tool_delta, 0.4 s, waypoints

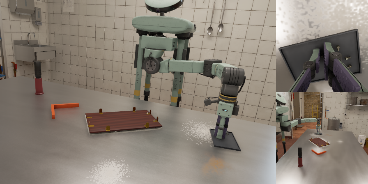R 370 383 757, 0 100 0, 45 0 89, 6. Base. Camera 403, 2 29 96, 100 -8 0

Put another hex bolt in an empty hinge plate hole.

R500499497500500500494 B500500500
